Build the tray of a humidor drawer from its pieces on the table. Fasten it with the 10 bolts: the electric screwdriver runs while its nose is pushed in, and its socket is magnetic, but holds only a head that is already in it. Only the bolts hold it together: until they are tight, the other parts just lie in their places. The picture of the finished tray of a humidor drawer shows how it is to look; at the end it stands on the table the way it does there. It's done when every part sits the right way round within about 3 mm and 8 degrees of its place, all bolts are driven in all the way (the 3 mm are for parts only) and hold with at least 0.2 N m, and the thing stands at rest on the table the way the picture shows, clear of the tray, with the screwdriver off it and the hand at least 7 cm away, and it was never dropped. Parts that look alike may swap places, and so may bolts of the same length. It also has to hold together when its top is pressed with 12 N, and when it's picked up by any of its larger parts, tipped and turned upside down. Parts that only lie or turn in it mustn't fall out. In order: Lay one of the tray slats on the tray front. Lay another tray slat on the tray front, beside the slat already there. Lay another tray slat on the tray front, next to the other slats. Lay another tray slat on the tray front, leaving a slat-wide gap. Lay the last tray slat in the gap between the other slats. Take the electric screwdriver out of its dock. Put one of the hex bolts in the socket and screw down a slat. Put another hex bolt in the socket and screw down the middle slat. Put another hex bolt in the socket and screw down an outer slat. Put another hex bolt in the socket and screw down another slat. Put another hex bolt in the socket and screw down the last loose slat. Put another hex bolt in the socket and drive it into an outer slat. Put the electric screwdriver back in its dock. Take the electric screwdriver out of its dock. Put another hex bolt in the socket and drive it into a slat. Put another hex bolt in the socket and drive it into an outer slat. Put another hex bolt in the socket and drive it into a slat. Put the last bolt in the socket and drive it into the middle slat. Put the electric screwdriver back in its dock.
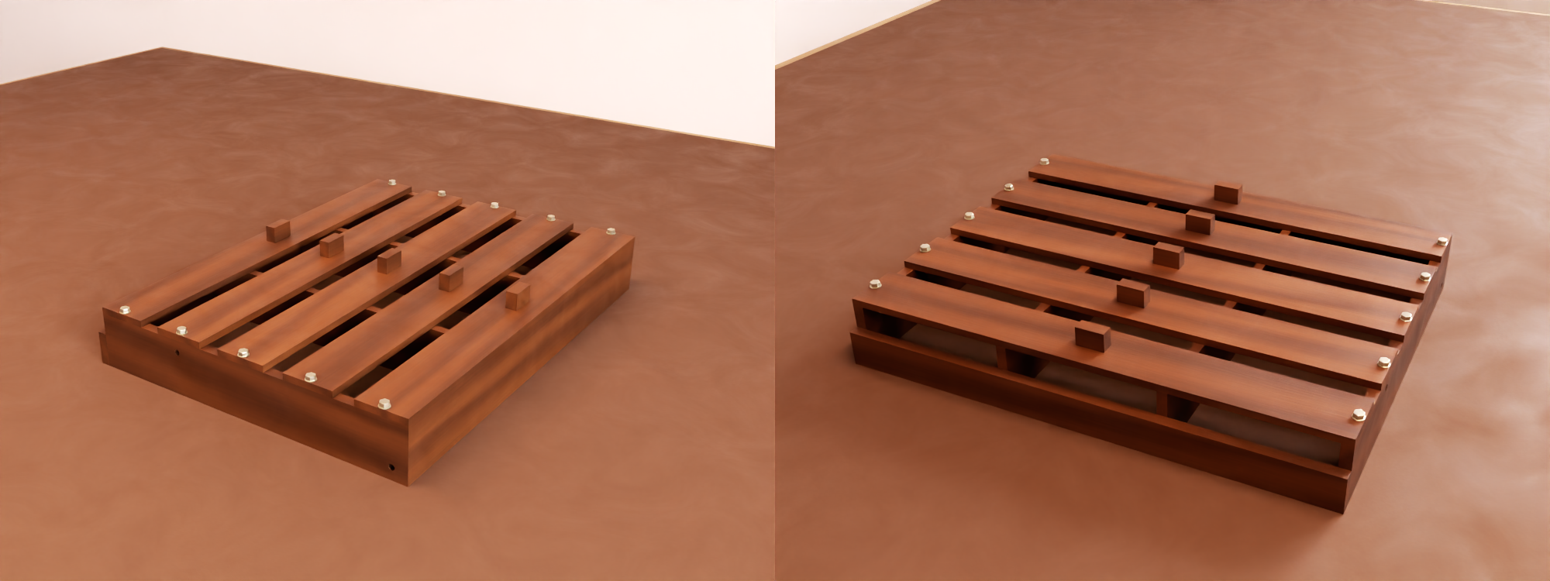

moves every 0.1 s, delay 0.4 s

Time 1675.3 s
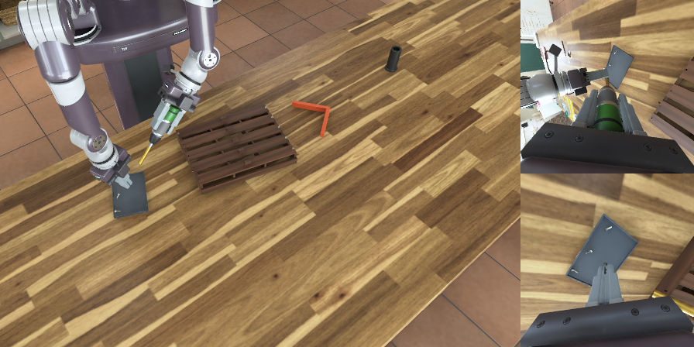C551 R408739439514598516554478581002e398615439 L433707460446571455566569529034e463600506

R504495505517543497500
R504494506519542497500
R504494505521540498500
R504494504522539498500
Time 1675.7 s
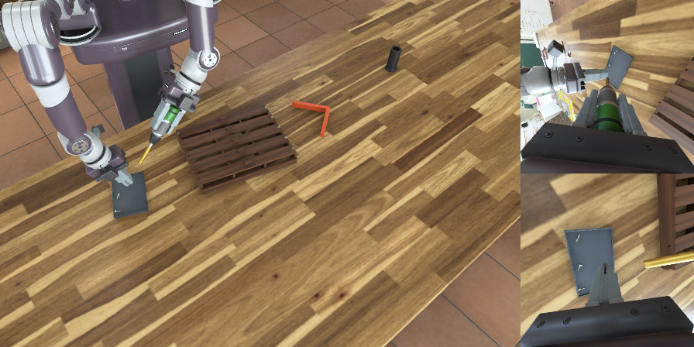C551 R410738440531593520590465525002e391615437 L433707460446571455566569529034e463600506

R504494504523538498500
R503495504522534499500
R502496503517525499500
R502497503511516499500
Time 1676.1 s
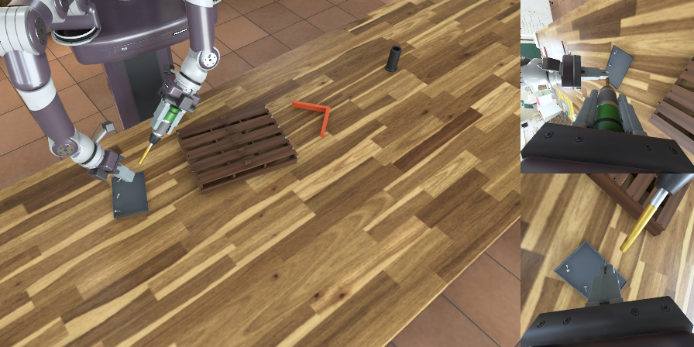C551 R411736442546586522584466457002e384617436 L433707460446571455566569529034e463600506

R501498503506508500500
R500499502502502500500
hold
hold
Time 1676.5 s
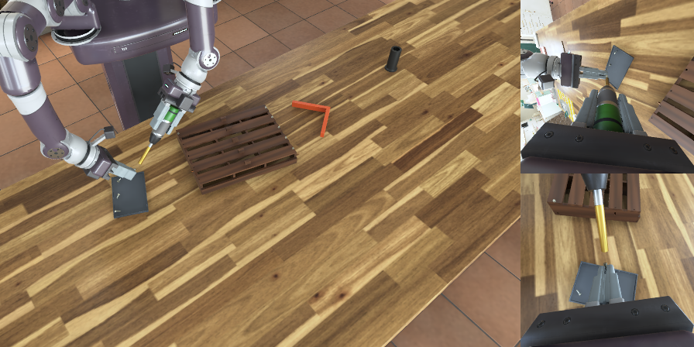C551 R412734443557579522555483418002e379619435 L433707460446571455566569529034e463600506

hold
hold
hold
hold
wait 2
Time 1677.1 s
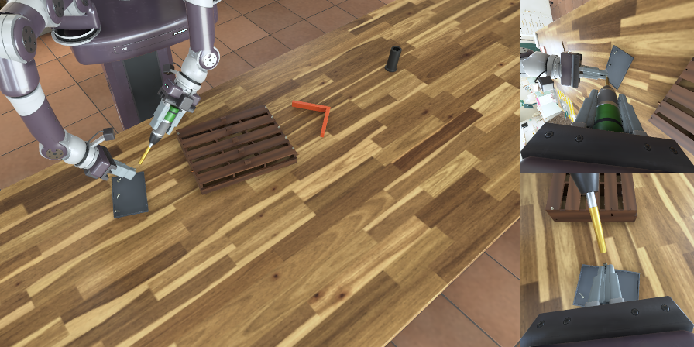C551 R412734443558578523551486415002e378620435 L433707460446571455566569529034e463600506

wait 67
L500499501
L500501501
L498502500
L495503498
L493503498
L494503498
R501498501 L496502499
L498502499
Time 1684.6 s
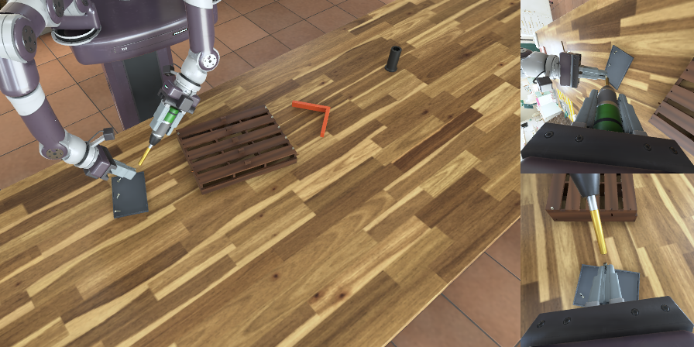C551 R412734443558578523551486415002e378620435 L433708460446571455566569529034e463601506

L498502499
L498503499
L497503498
L497503499
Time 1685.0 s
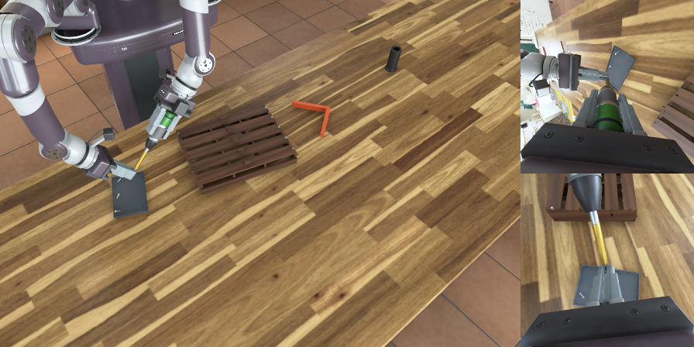C551 R412734443558578523551486415002e378620435 L430710458446571455566569529034e461603505

L497502499
R501497504
L498501500
hold
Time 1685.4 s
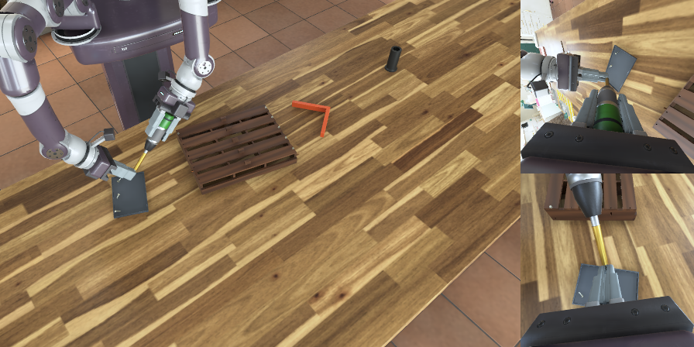C551 R412734442558579522551486415002e378620435 L429711457445570455566570529034e461605504

L500500500
L501498500
L501497501
hold
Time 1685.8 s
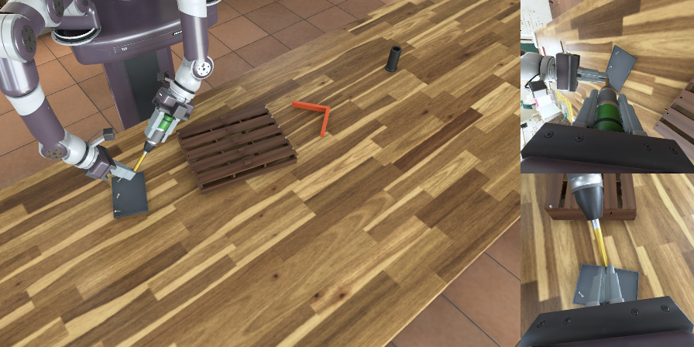C551 R412734442558578522551486415002e378620435 L429712457445571455566569529034e460605504

R502499503 L499498501
R500499501500500500500 L500498501500500500500
R500499501
L501499502
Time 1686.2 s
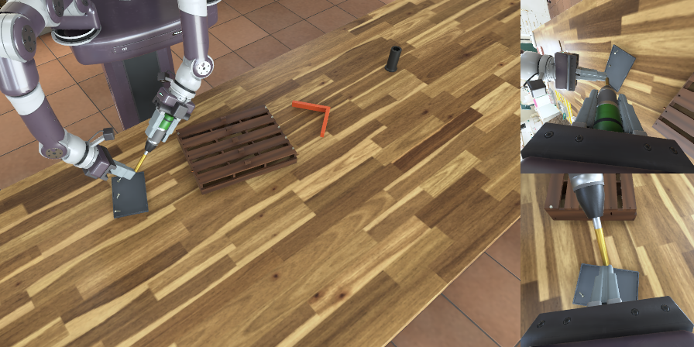C551 R412734443558578522551486415000e378620435 L430712457446572455567568530034e460604504

hold
hold
hold
hold
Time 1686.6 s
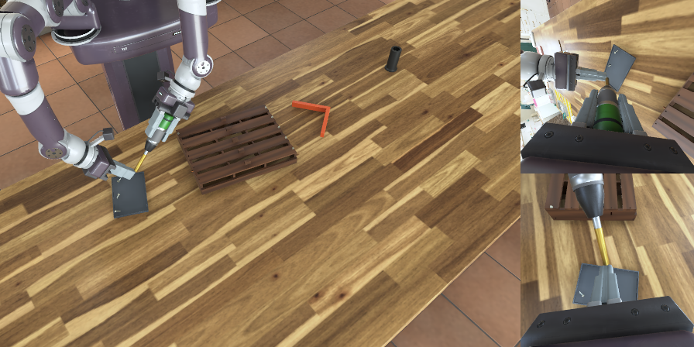C551 R412734442558578522551486415000e378620435 L430712457447572455567568530034e460604504

hold
hold
hold
hold
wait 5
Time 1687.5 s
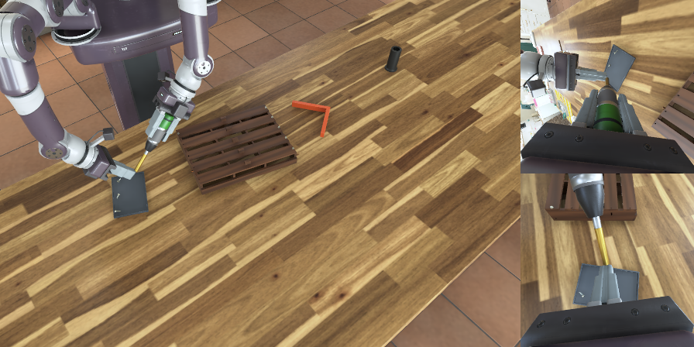C551 R412734443558578522551486415000e378620435 L430712457447572455567568530034e460604504

hold
hold
hold
hold
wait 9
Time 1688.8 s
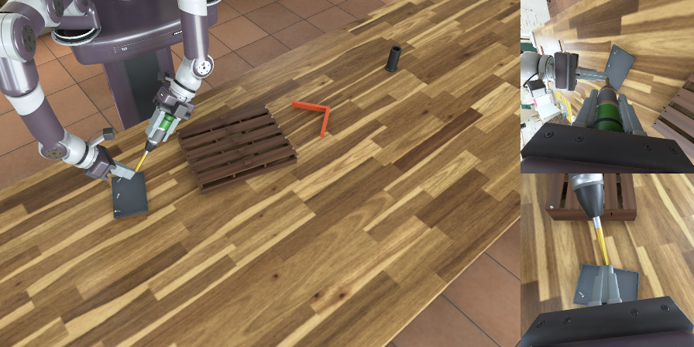C551 R412734443558578522551486415000e378620435 L430712457447572455567568530034e460604504

hold
hold
hold
hold
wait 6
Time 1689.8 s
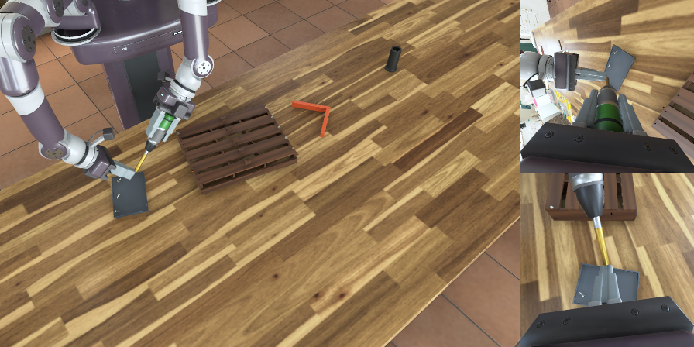C551 R412734443558578522551486415000e378620435 L430712457447572455567568530034e460604504

hold
hold
hold
hold
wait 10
